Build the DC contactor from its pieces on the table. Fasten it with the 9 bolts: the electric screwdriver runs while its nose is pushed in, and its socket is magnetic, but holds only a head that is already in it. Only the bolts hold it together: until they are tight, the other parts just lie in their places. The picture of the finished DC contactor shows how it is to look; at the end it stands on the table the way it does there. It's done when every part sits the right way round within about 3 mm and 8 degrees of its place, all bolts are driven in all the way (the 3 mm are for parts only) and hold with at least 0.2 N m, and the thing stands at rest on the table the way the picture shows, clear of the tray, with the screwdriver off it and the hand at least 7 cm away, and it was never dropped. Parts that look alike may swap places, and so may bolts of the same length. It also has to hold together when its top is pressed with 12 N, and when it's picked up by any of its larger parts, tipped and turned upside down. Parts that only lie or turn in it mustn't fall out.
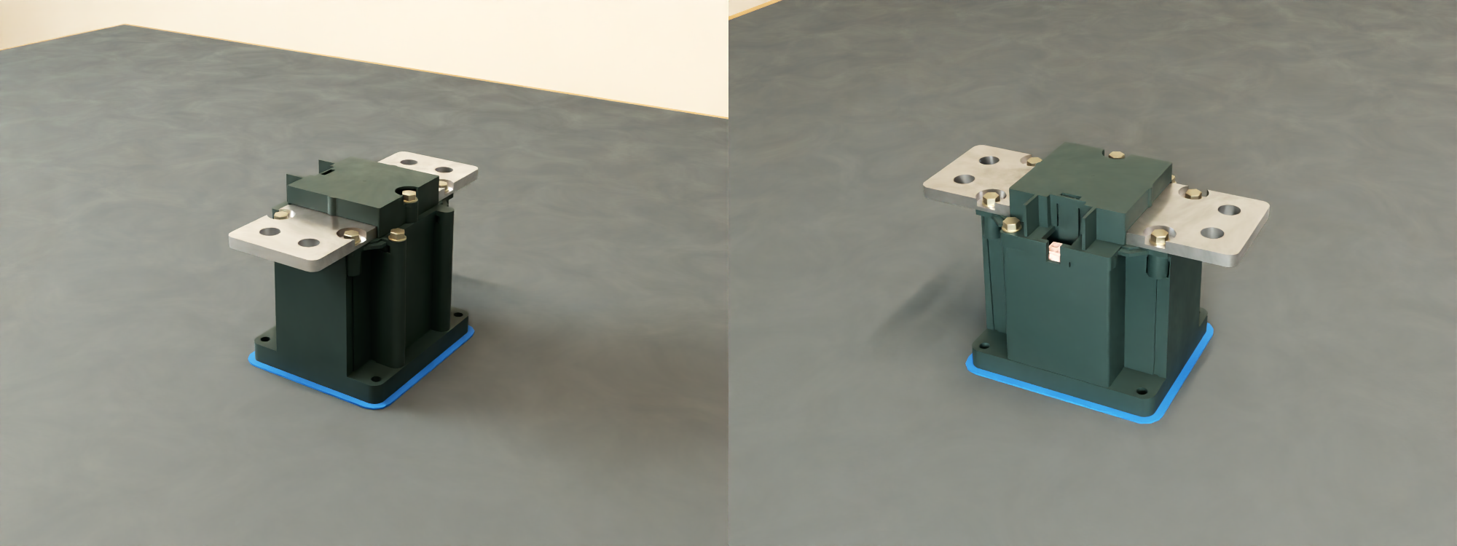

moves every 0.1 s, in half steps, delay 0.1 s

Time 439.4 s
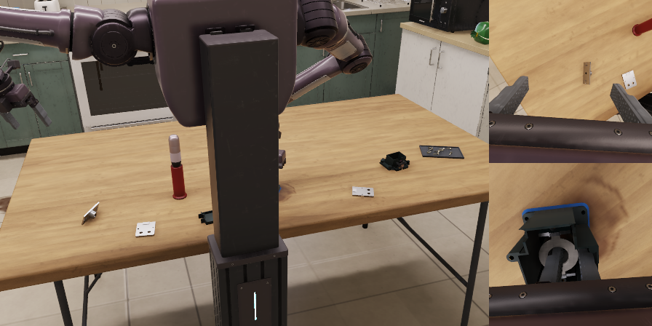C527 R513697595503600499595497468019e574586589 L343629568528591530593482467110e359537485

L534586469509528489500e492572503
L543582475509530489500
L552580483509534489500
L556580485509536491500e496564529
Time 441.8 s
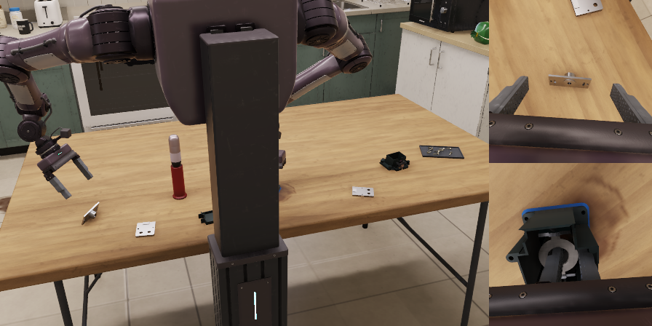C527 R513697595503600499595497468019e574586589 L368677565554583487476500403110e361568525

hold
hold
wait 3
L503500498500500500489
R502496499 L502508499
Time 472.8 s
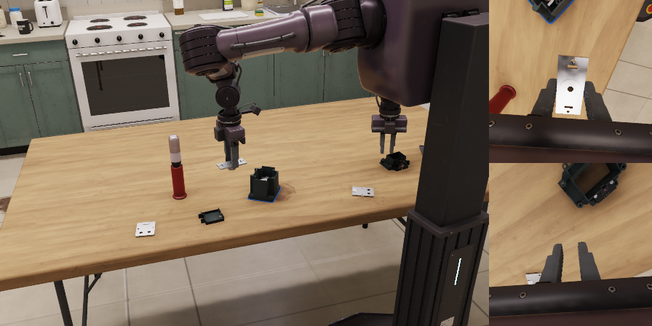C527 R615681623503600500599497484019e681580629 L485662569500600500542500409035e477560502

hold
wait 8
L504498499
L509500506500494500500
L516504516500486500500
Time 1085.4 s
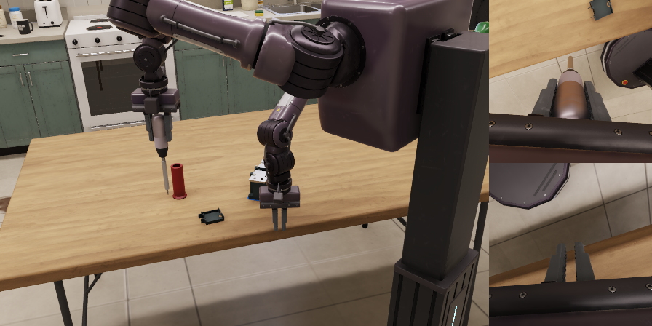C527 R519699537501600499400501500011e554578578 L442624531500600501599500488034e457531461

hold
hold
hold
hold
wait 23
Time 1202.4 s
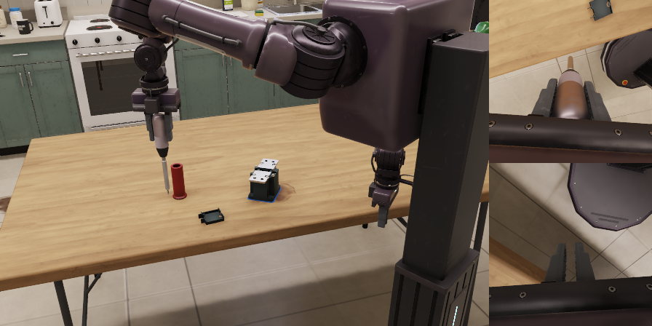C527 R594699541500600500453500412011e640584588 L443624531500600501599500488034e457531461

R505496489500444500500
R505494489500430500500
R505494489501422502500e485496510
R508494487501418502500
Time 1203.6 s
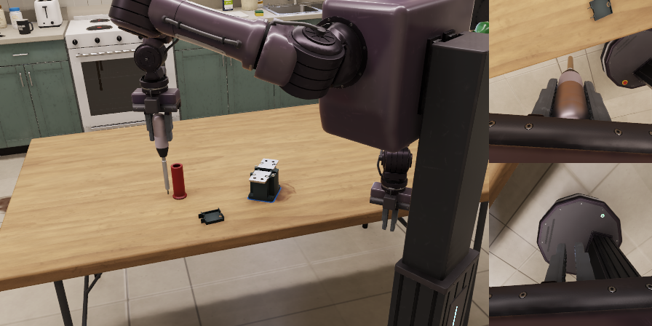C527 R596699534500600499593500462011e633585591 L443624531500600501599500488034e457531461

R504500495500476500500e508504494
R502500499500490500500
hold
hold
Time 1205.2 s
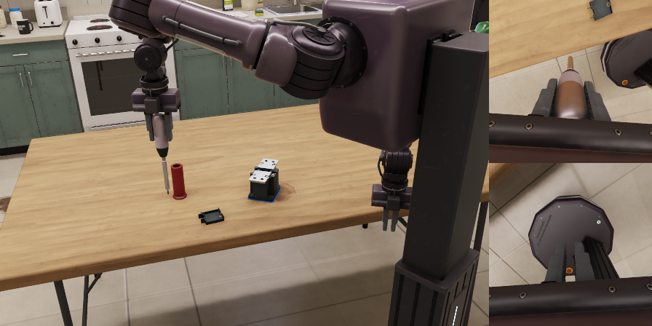C527 R596699534500600500597500478011e634585590 L443624531500600501599500488034e457531461

hold
hold
hold
hold
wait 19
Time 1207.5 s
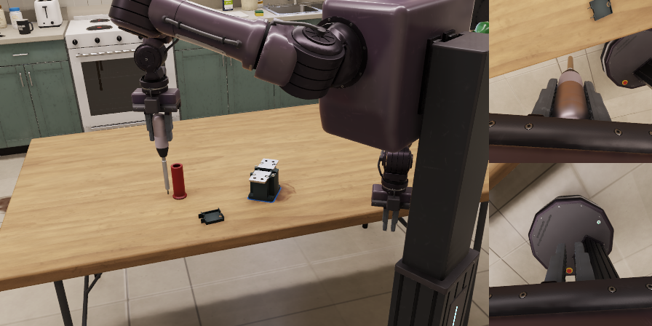C527 R596699534500600500597500478011e634585590 L443624531500600501599500488034e457531461

hold
hold
hold
hold
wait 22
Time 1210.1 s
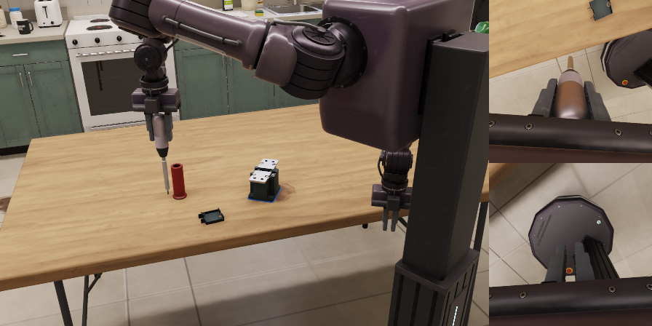C527 R596699534500600500597500478011e634585590 L443624531500600501599500488034e457531461

hold
hold
hold
hold
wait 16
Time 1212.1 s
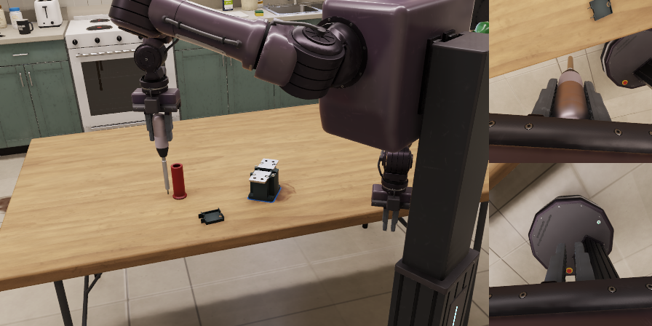C527 R596699534500600500597500478011e634585590 L443624531500600501599500488034e457531461

hold
hold
hold
hold
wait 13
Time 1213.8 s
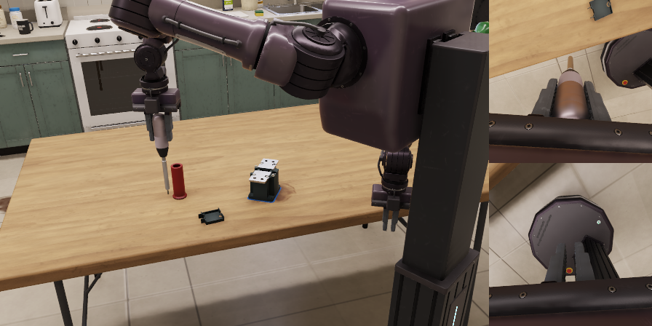C527 R596699534500600500597500478011e634585590 L443624531500600501599500488034e457531461

hold
hold
hold
hold
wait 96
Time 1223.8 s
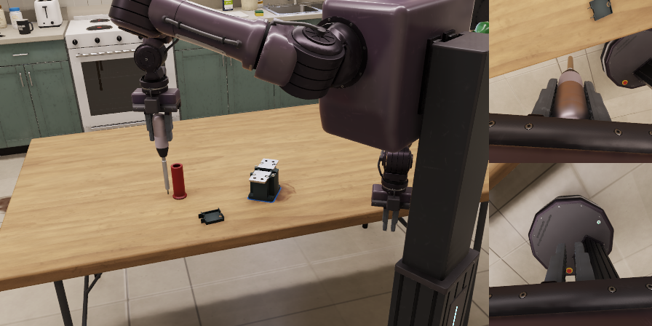C527 R596699534500600500597500478011e634585590 L443624531500600501599500488034e457531461

hold
hold
hold
hold
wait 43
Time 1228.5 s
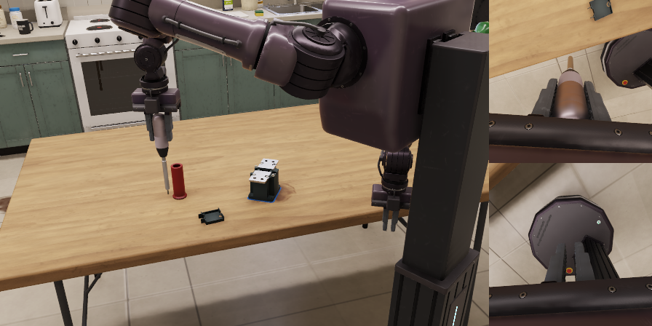C527 R596699534500600500597500478011e634585590 L443624531500600501599500488034e457531461

hold
hold
hold
hold
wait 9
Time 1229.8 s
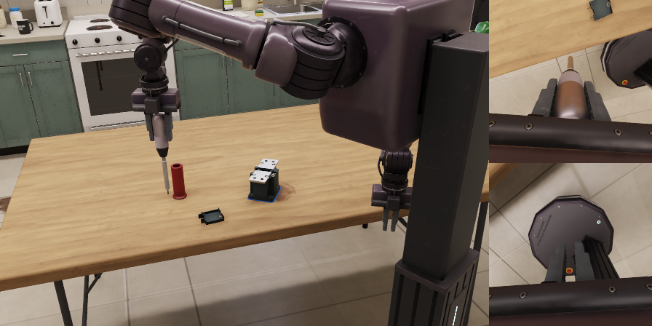C527 R596699534500600500597500478011e634585590 L443624531500600501599500488034e457531461

hold
hold
hold
hold
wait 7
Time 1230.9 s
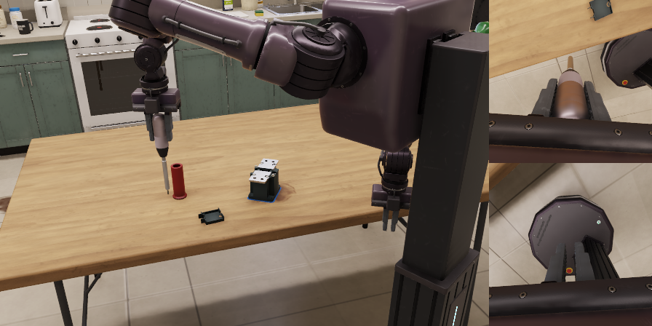C527 R596699534500600500597500478011e634585590 L443624531500600501599500488034e457531461

hold
hold
hold
hold
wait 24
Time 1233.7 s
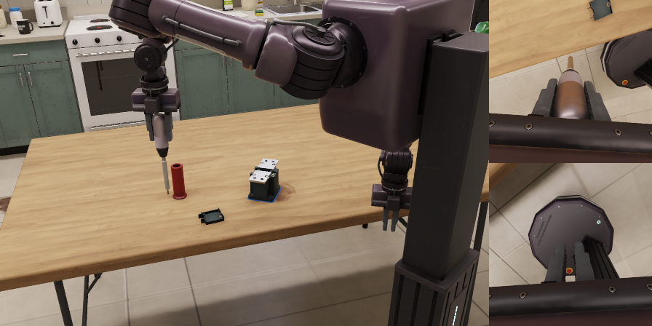C527 R596699534500600500597500478011e634585590 L443624531500600501599500488034e457531461

hold
hold
hold
hold
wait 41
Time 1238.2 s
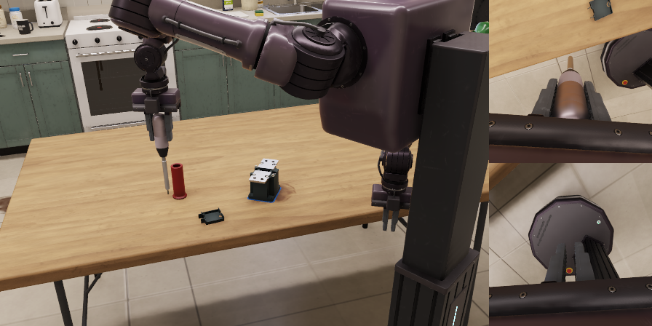C527 R596699534500600500597500478011e634585590 L443624531500600501599500488034e457531461

hold
hold
hold
hold
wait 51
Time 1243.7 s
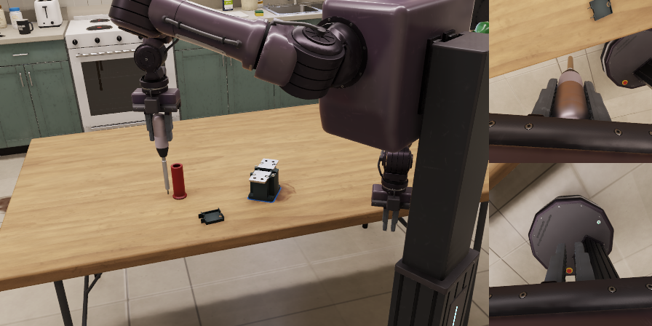C527 R596699534500600500597500478011e634585590 L443624531500600501599500488034e457531461

hold
R502490499
R498478501
R496460505
R493444507
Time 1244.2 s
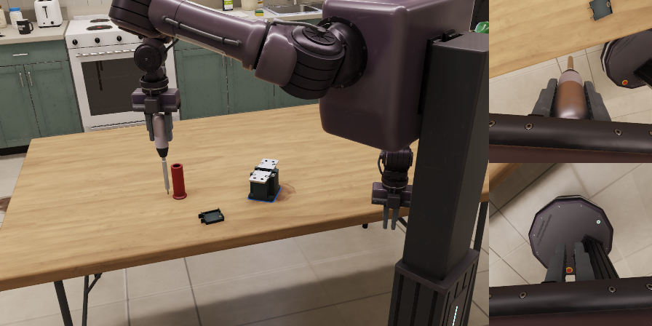C527 R596696534500600500597500478011e635584591 L443624531500600501599500488034e457531461

R490428507
R490418507
R490420507
R492432506
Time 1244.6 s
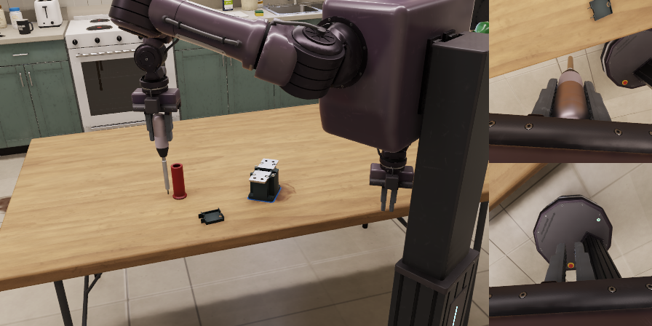C527 R594681536500600499597500478011e641576591 L443624531500600501599500488034e457531461

R495452506
R498470504
R501486502
R503496498
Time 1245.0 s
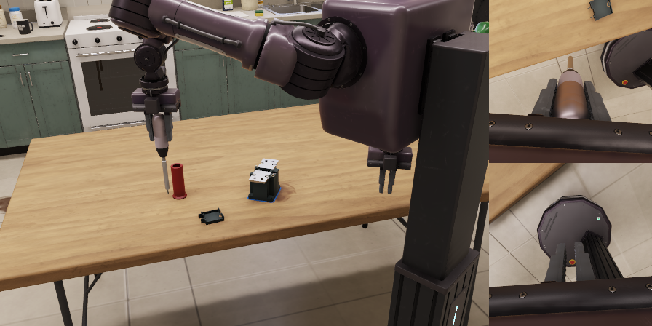C527 R592670538500600500597500478011e642572591 L443624531500600501599500488034e457531461

hold
hold
hold
B502499499
B509492493
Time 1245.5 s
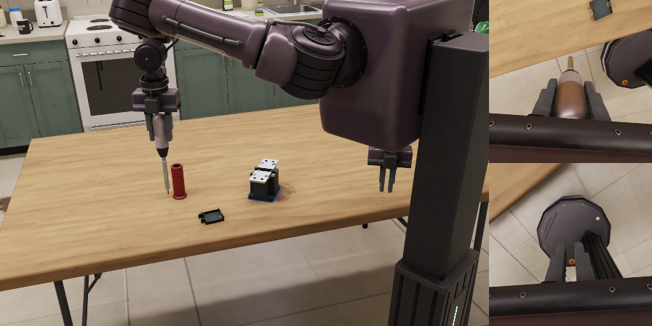C527 R592669538500600500597500478011e642572591 L443624531500600501599500488034e457531461

B519482484
B529473475
B536466469
B540463466
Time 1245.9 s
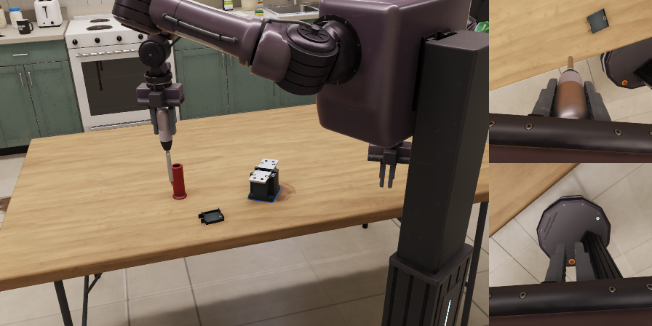C527 R594669546500600500596500473011e647572599 L444624546501600501599500484034e456531477

B540463467
B536467469
B528474476
B519482484
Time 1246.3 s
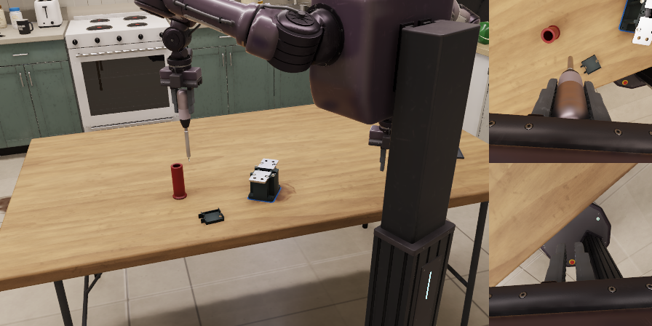C527 R601669570500600499593500464011e658572615 L452624586500600500597500474034e456531513

B508492493
hold
hold
hold
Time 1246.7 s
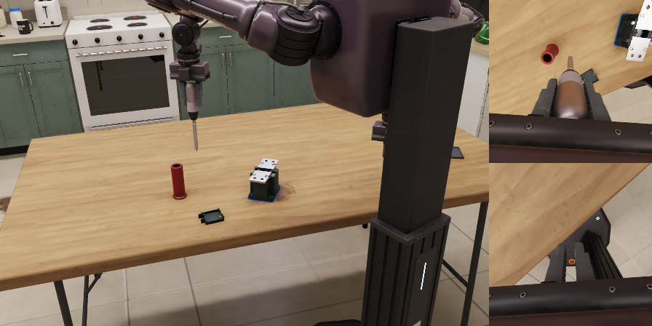C527 R604669575500600499592500461011e662572619 L456624595500600500596500471034e456531522

hold
hold
hold
hold
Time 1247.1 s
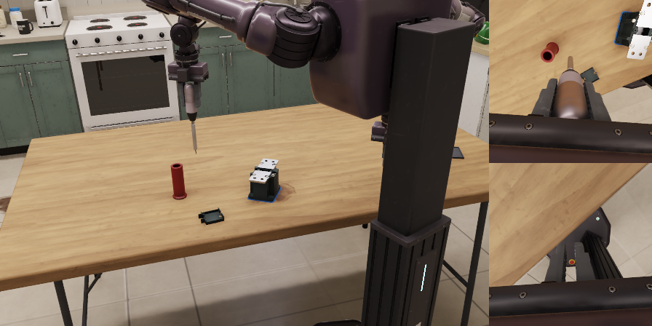C527 R603669575500600500592500461011e662572619 L455624595501600500596500471034e457531523

hold
hold
hold
hold
